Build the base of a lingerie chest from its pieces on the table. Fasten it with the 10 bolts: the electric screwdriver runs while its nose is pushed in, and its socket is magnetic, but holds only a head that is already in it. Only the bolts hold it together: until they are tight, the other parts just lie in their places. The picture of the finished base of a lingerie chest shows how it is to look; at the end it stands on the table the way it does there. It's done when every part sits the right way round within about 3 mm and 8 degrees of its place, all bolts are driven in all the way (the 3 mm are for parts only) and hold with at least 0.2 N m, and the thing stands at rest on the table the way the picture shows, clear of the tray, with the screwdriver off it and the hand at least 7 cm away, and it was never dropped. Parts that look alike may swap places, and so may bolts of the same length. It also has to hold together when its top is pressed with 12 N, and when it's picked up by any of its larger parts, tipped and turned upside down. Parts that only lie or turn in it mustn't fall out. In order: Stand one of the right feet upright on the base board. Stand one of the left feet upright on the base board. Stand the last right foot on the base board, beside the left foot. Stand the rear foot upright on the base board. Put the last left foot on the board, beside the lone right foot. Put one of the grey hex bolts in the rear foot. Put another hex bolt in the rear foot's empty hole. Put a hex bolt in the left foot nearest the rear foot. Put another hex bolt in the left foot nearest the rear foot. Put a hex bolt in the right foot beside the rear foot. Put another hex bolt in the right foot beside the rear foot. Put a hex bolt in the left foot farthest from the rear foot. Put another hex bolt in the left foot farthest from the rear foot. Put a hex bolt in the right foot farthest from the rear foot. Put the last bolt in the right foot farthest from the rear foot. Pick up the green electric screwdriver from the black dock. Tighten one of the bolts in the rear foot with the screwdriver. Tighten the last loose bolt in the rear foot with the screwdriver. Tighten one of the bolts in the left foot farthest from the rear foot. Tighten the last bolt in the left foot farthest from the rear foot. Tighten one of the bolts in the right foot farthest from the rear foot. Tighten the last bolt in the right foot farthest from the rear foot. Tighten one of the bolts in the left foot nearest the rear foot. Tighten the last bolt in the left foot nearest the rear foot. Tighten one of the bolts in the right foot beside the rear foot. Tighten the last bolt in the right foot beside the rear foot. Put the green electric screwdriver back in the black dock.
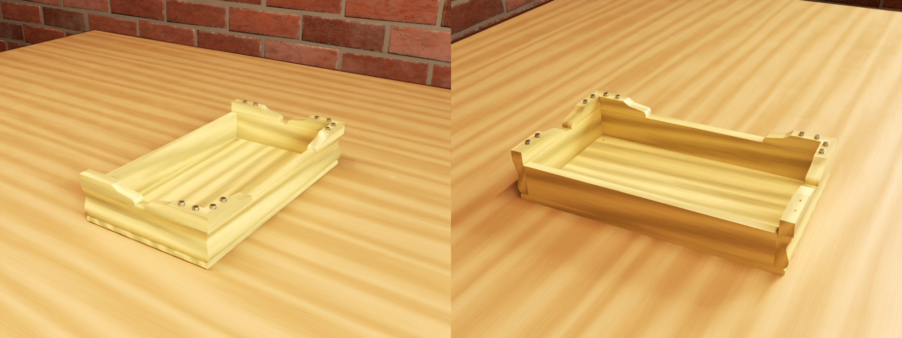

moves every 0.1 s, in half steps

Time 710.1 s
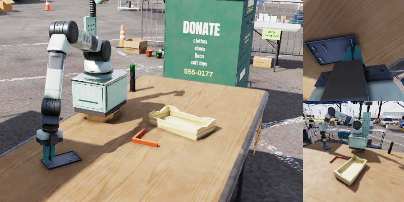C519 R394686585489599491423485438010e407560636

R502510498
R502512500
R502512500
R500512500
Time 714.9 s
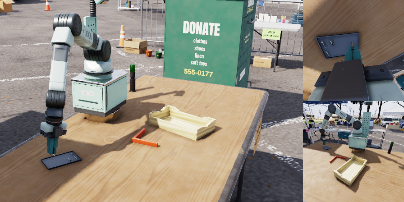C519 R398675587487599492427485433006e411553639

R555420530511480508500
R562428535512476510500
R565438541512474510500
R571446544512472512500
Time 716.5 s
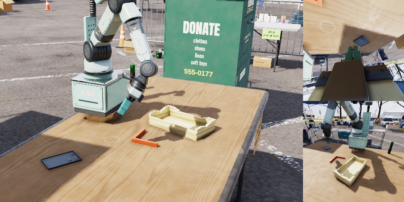C519 R469646624446582483517491402006e467530665

R587494539497466521500
R587494541497466521500
R589492539495466519500e559522531
R591494539493466519500
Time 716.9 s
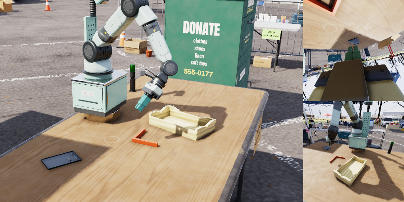C519 R488645632441573466543493410006e481534672

R591496539493466519500
R593498540491466518500
R598498544489464518500
R595500542488464516500
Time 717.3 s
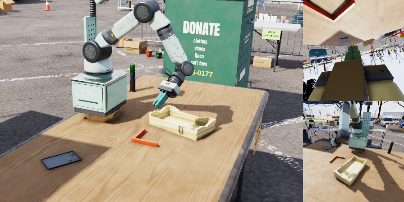C519 R509644641443561446566494425006e494541681

R596500544488464516500
R594502544486464514500
R596504544484464515500
R597508542484464513500
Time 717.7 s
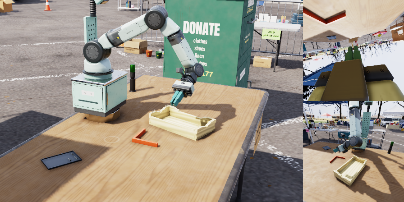C519 R530645650454549426584496445006e506550693

R597510540483464511500e542554550
R595510540481464511500
R593512538481464509500
R595514540481464507500
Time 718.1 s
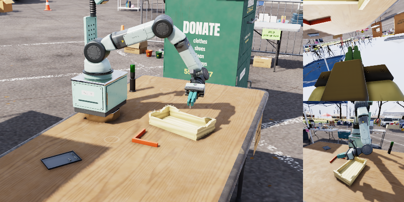C519 R550647659472535410595498470006e515562705

R595516540481466507500
R597520542481464505500
R598526544482464503500
R595532542482466503500
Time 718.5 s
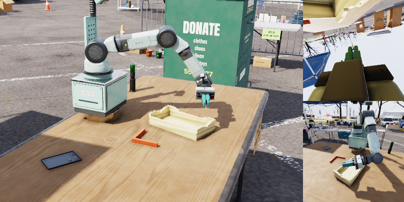C519 R572652668495521402600499495006e520577717

R589542541482468503500
R574550535484470500500
R552556524490478500500
R530550514494488499500
